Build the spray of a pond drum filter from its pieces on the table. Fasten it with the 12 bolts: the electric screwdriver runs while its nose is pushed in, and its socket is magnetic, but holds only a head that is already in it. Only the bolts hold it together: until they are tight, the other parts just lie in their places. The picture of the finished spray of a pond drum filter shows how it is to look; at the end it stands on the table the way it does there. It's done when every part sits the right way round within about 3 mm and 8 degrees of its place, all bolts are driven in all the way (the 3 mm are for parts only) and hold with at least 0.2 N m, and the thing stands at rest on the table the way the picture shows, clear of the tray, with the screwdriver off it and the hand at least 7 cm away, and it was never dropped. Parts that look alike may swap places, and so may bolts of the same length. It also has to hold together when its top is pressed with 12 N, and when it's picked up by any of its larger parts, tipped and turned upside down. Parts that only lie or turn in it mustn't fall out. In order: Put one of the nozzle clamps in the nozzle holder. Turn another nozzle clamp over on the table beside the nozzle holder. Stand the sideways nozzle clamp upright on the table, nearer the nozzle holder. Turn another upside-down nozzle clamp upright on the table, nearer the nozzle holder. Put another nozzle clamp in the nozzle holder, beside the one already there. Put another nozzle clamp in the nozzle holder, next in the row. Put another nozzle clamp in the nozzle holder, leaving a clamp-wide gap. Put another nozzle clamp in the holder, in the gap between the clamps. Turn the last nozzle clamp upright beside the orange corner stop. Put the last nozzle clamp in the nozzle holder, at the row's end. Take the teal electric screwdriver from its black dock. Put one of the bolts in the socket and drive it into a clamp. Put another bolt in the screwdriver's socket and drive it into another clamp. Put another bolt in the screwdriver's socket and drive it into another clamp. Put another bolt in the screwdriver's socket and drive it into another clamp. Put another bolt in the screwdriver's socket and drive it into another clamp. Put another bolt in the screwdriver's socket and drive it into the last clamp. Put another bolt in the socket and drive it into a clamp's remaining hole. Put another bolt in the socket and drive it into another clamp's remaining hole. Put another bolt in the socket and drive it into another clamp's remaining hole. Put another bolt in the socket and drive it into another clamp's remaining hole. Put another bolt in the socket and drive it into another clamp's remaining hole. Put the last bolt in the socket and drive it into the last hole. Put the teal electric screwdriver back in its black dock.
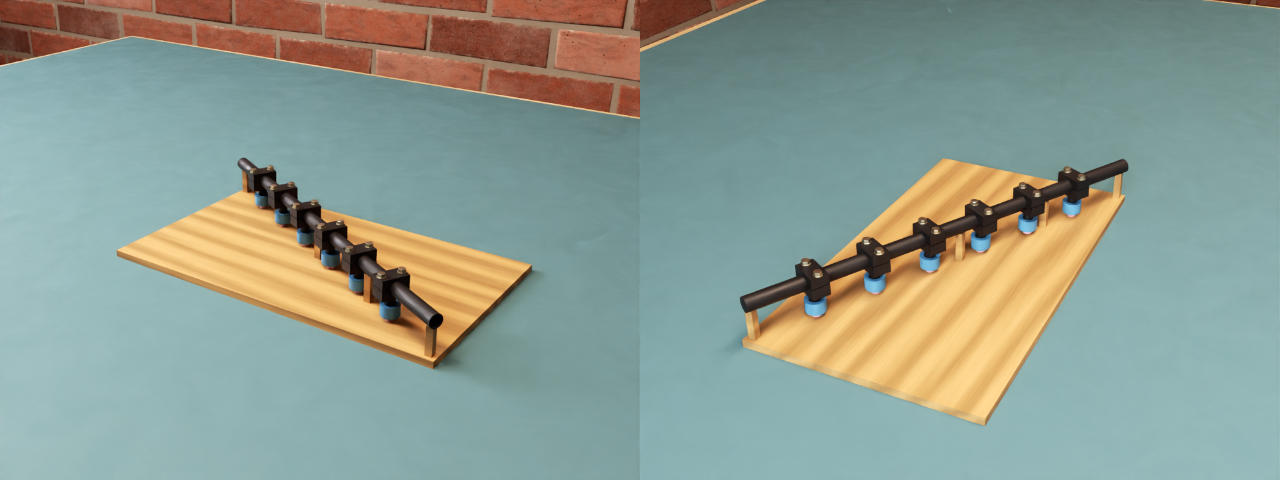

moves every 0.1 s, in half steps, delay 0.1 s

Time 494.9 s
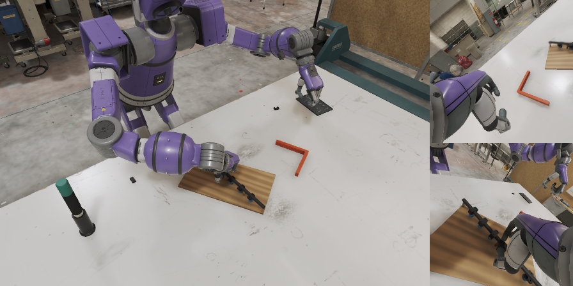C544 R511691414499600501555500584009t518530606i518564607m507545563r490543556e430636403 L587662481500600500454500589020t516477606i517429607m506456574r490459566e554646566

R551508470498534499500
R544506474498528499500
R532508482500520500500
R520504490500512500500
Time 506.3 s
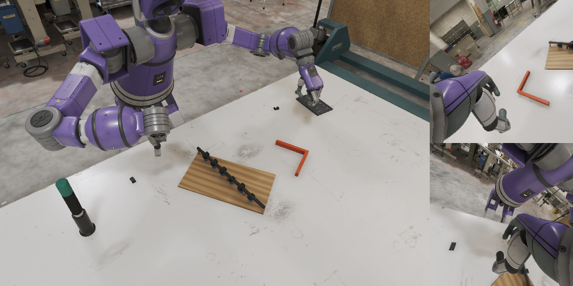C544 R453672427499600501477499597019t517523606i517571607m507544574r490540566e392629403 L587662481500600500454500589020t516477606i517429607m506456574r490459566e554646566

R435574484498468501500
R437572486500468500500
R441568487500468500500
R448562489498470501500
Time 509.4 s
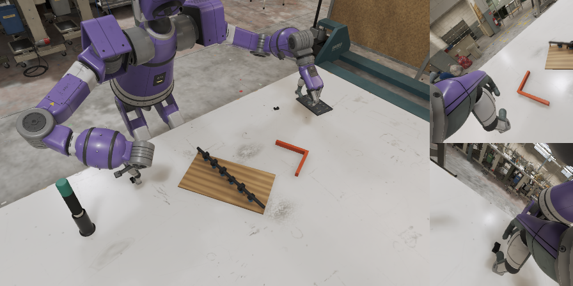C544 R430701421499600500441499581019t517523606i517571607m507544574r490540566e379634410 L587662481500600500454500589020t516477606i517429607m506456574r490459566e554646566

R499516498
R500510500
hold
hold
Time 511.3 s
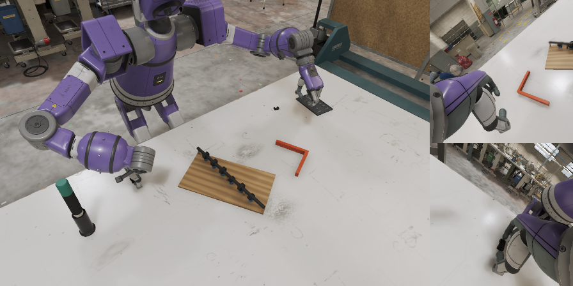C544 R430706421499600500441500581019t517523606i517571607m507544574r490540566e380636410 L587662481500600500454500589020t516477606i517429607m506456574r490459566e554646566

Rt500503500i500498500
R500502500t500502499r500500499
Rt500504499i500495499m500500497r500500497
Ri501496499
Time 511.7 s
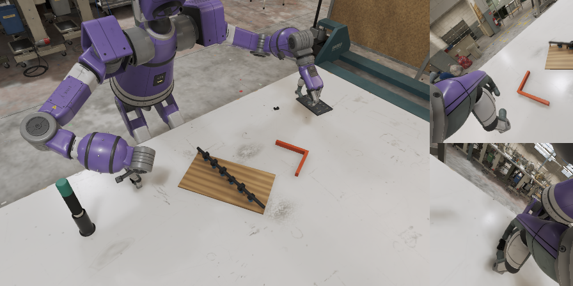C544 R430706421499600500441500581016t517525606i517569607m507544574r490540565e380638411 L587662481500600500454500589020t516477606i517429607m506456574r490459566e554646566

Rt501505499i501495499m500500497r500500497
Rt501505499i501496499m500500497r500500497
Rt501505499i501496499m500500497
Ri500496499m500500497r500501497
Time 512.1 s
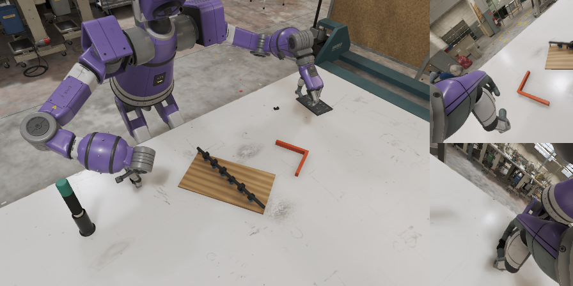C544 R430706421499600500441500581010t517530605i518564606m507544569r490540561e380638411 L587662481500600500454500589020t516477606i517429607m506456574r490459566e554646566

Rt500504499i500495499m500500497r500501497
Rt500505499m500500497
Ri501494498m500500497r500501498
Rt500506498m500500497r500501498
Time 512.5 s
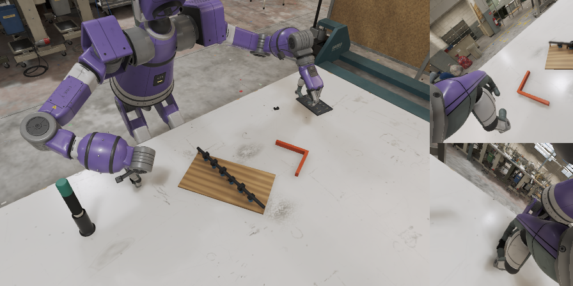C544 R430706421499600500441500581009t517530606i518564607m507544565r490541558e380638411 L587662481500600500454500589020t516477606i517429607m506456574r490459566e554646566

Rm500501498
Rr500501499
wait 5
R500500500
R500494500
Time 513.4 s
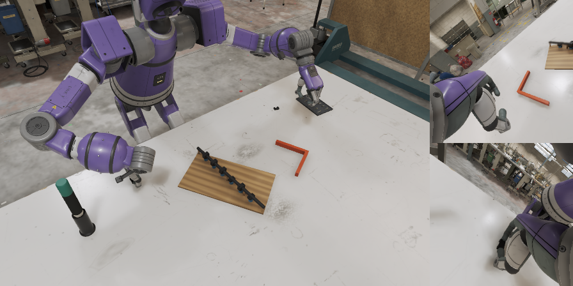C544 R430706421499600500441500581010t517530606i518564607m507545563r490543556e380638411 L587662481500600500454500589020t516477606i517429607m506456574r490459566e554646566

R502484501
R507470504500504500500
R517456507500510500500
R533442513500518500500
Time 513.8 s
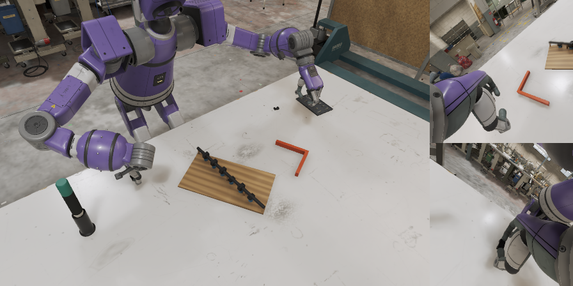C544 R431701422499600500443500582010t517530606i518564607m507545563r490543556e379637411 L587662481500600500454500589020t516477606i517429607m506456574r490459566e554646566

R545432518501524502500
R555426521501530502500
R556424520500534500500
R561424521500534500500
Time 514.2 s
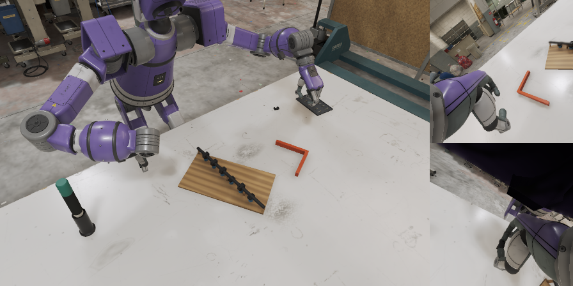C544 R441686425499600500459500591010t517530606i518564607m507545563r490543556e383635408 L587662481500600500454500589020t516477606i517429607m506456574r490459566e554646566

R561424521502534499500e535482483
R561424523502534499500
R561424523500536500500
R560424524500536500500
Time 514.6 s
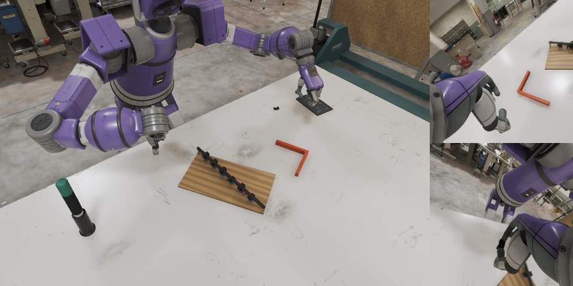C544 R455670430499600500484500599010t517530606i518564607m507545563r490543556e390632405 L587662481500600500454500589020t516477606i517429607m506456574r490459566e554646566

R560430519501534498500
R562444512501534498500
R566468505502534499500
R569500493500534500500
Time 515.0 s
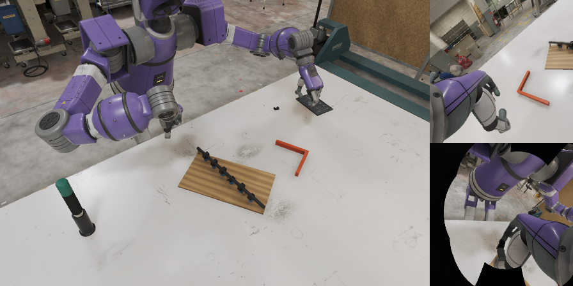C544 R468657433499600500509500600010t517530606i518564607m507545563r490543556e399629402 L587662481500600500454500589020t516477606i517429607m506456574r490459566e554646566

R571530485500534500500e532508496
R572550476500534500500
R575560471499532498500
R575564471499532498500
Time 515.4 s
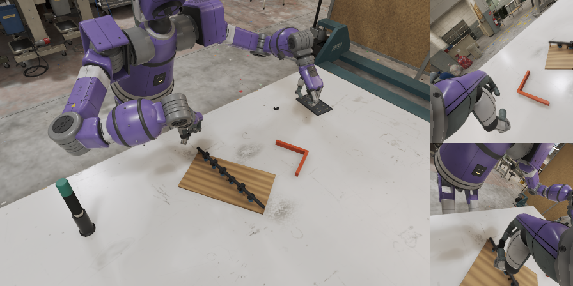C544 R483663430498600501534500594010t517530606i518564607m507545563r490543556e407631401 L587662481500600500454500589020t516477606i517429607m506456574r490459566e554646566

R573564471499534498500
R573566471498534499500
R575568473498532499500
R575566471498532499500
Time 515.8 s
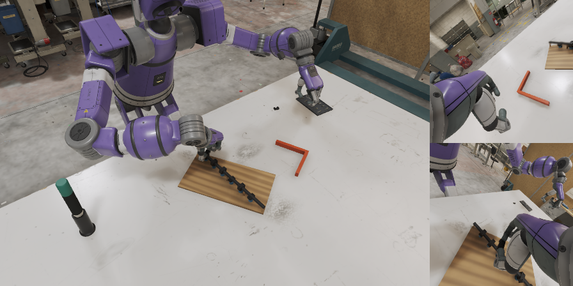C544 R499677424498600501555500583010t517530606i518564607m507545563r490543556e415637402 L587662481500600500454500589020t516477606i517429607m506456574r490459566e554646566

R569564473499532498500e539522511
R563558474499530498500
R558552476498526499500
R541536483498518499500
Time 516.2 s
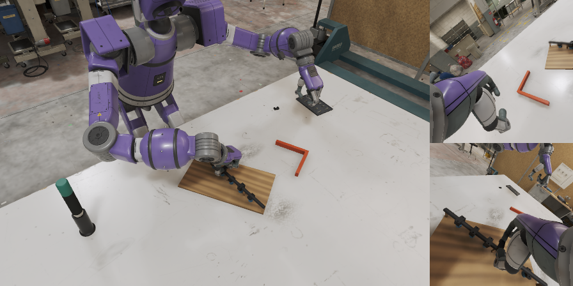C544 R513689418498600502572500569010t517530606i518564607m507545563r490543556e424642405 L587662481500600500454500589020t516477606i517429607m506456574r490459566e554646566

R524524489498510499500
R511512495498506499500
hold
hold
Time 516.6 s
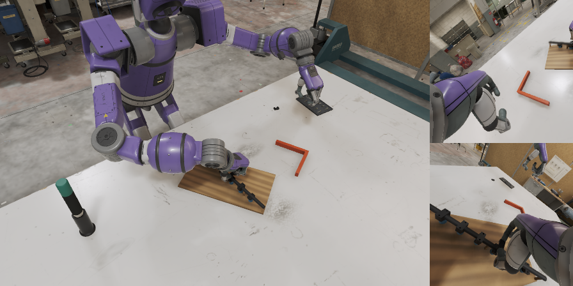C544 R518693416499600501577501563010t517530606i518564607m507545563r490543556e429644406 L587662481500600500454500589020t516477606i517429607m506456574r490459566e554646566

hold
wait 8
R500502500t500506498
R499506498
R499510498500498500500
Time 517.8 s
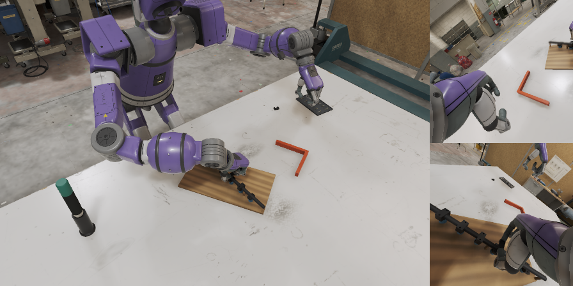C544 R518693416499600500577501563010t517530606i518564607m507545563r490543556e429644406 L587662481500600500454500589020t516477606i517429607m506456574r490459566e554646566

R499514498i501493497
R500514500
R500512500
hold
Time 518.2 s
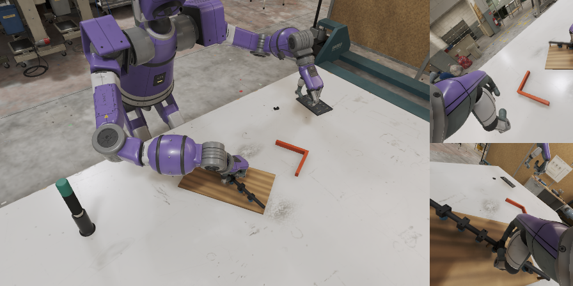C544 R518696416499600500577501564010t517530606i518564607m507545563r490543556e429645407 L587662481500600500454500589020t516477606i517429607m506456574r490459566e554646566

hold
hold
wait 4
R502502499
hold
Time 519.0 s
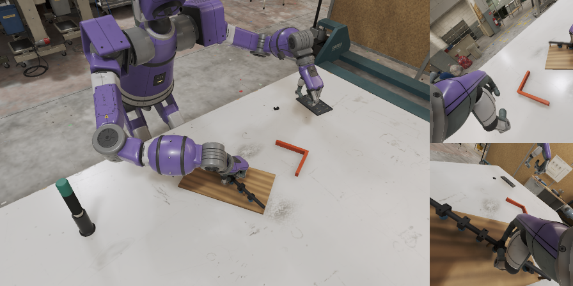C544 R518697416499600500577501564010t517530606i518564607m507545563r490543556e429645407 L587662481500600500454500589020t516477606i517429607m506456574r490459566e554646566

hold
R500500500
hold
hold
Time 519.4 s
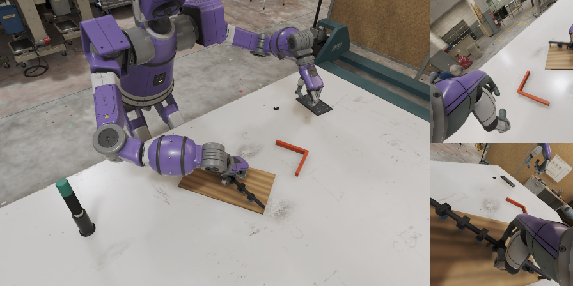C544 R518697416499600500577501564010t517530606i518564607m507545563r490543556e429646407 L587662481500600500454500589020t516477606i517429607m506456574r490459566e554646566

hold
hold
Re500514508
Rt500503499i501497499
Rt500501500i500499500
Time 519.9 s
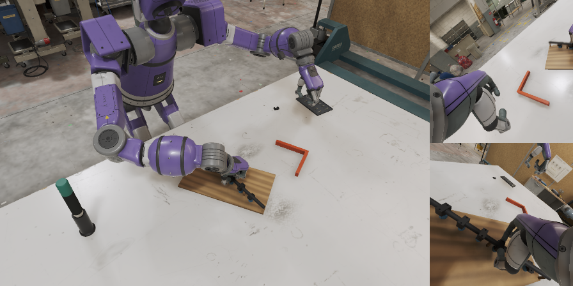C544 R518697416499600500577500564010t517530606i518564607m507545563r490543556e429647408 L587662481500600500454500589020t516477606i517429607m506456574r490459566e554646566

Rt500499500i500501500
Rt500498500i500502500
Rt500497500i500502500
Rt500497501i500503500
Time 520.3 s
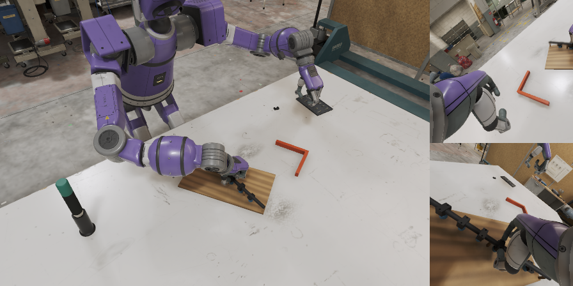C544 R518697416499600500577501564012t517528607i518565608m507545563r490543556e429647408 L587662481500600500454500589020t516477606i517429607m506456574r490459566e554646566

Rt499494500i499505500m500499504r500499503
Rt500495500i499505500m500500506r500498506
Rt500497499m500500506r500498507
Rm500500506r500499505
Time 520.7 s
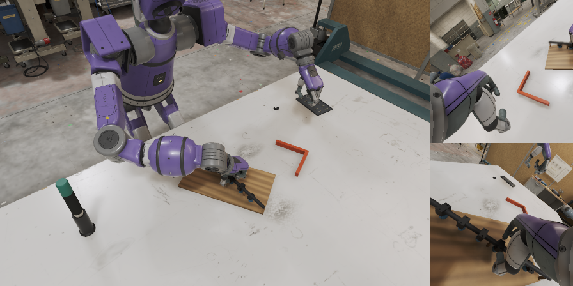C544 R518697416499600500577501564021t516522607i517571608m507544568r490541561e429647408 L587662481500600500454500589020t516477606i517429607m506456574r490459566e554646566

Rm500499505r500500504
hold
Rm500500502
hold
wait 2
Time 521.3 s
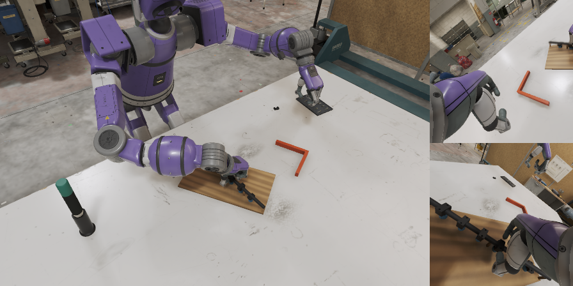C544 R518697416499600500577501564021t517522606i517571608m507544574r490541566e429647408 L587662481500600500454500589020t516477606i517429607m506456574r490459566e554646566

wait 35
Lt500499500i500501500
R500496500 L499502502499502498500t500498500i500502500m500500499
R500490500 L498504507499506496500t501496500i501504499m500500497r500500498
R499478498 L495510512496514493500t500500501i500500501m500500501r500500501
R499466496500502500500 L491514519494520487500i500499500m500500501
R496450489500506500500 L489520526493524483500t500502500
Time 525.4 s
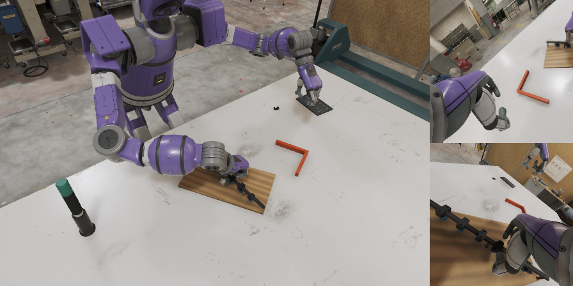C544 R518695416499600500577501564021t517522606i517571608m507544574r490541566e429646408 L587663483503600499459503591016t517475606i517431607m506456573r490459565e553647568

R492438480500512500500 L488522529492528481500i500499500
R490428467500520500500 L489524531492530481500
R488422460500526500500 L489524533492530481500
R486420454500528500500 L489524533490530482500
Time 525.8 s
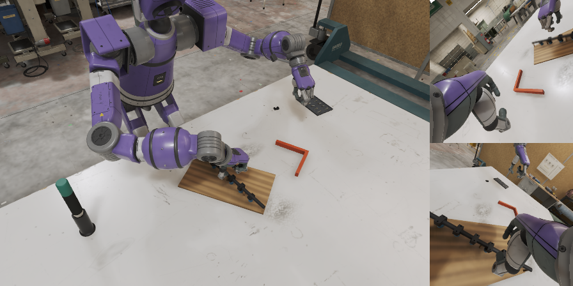C544 R517682411499600500582500557021t517522606i517571608m507544574r490541566e426641405 L585667488515598491478512597018t517477606i517429608m506456574r490459566e543654575

R488420454500530500500 L489522531490530482500
R487418452500530500500e481454485 L491524532492530480500
R485416450500530500500 L491524532492530480500
R483418453500530500500 L491524532492530481500
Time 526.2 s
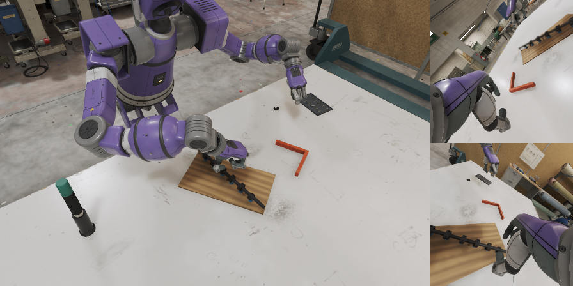C544 R514665402500600500593500538021t517522606i517571608m507544574r490541566e422633401 L583672495525594479502521598019t517477606i517429608m506456574r490459566e532661580

R485420452500530500500 L491524532492530481500
R487418452500530500500 L491524532492530480500
R485418450501530502500 L489526533492532480500
R479426452500528500500 L489526531492532481500
